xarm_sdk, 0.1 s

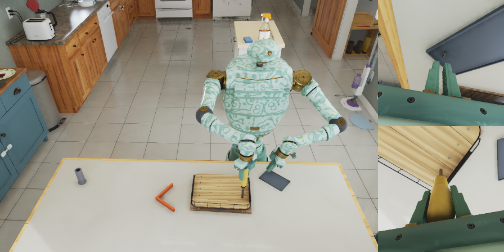R 586 -95 201, 1 1 -100, -71 70 0, 34. L 372 71 37, 1 -42 -91, 100 0 0, 8. Base. Camera 1642 -248 1305, -79 -8 -60, -7 100 -4
right.set_servo_cartesian([586.1, -95.4, 200.6, 180.0, 0.7, -134.7])
right.set_gripper_position(263)
left.set_servo_cartesian([372.3, 71.1, 37.4, 179.8, 24.8, 90.1])
left.set_gripper_position(61)
base.move(0.0, 0.0, 0.0)

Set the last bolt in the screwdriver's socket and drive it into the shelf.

right.set_servo_cartesian([585.9, -96.5, 194.0, 180.1, 0.2, -134.7])
right.set_gripper_position(2)
left.set_servo_cartesian([372.9, 70.2, 35.0, 179.8, 24.8, 90.2])
left.set_gripper_position(69)
base.move(0.0, 0.1, 0.0)
